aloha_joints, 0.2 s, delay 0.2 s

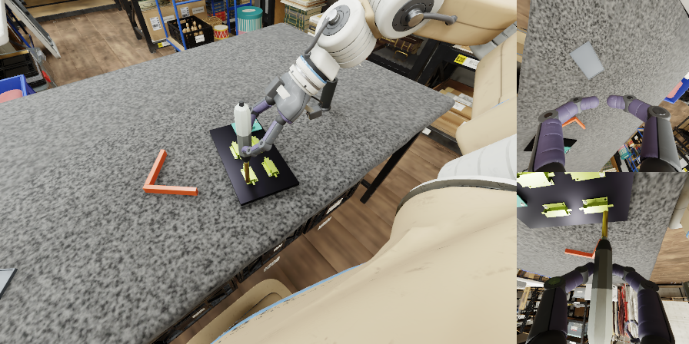R joints 114 72 -91 134 -56 16 6, 360 -213 160, 27 60 -76, -92 40 -2, 20, tips 0 -18 146, 0 18 145. L joints 170 42 -135 105 -78 36 -10, 400 367 303, 34 0 -94, 82 49 30, 10, tips 0 14 130, 0 -13 131. Torso joints 361. Base. Head -37 52. Camera 96 -45 462, 49 -37 -79, -60 -80 0
[2.960, 0.736, -2.359, 1.832, -1.367, 0.625, -0.177, 0.08, 0.000, 0.014, 0.130, 0.000, -0.013, 0.131, 1.984, 1.263, -1.585, 2.338, -0.983, 0.275, 0.101, 0.16, 0.000, -0.018, 0.146, 0.000, 0.018, 0.145, 0.361, 0.000, 0.000, 0.000, -0.646, 0.907]

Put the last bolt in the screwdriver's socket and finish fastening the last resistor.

[2.960, 0.736, -2.359, 1.831, -1.368, 0.626, -0.177, 0.08, 0.000, 0.014, 0.130, 0.000, -0.013, 0.131, 1.976, 1.261, -1.590, 2.340, -0.982, 0.266, 0.099, 0.04, 0.000, 0.015, 0.128, 0.000, -0.027, 0.115, 0.361, 0.000, 0.000, 0.000, -0.646, 0.907]
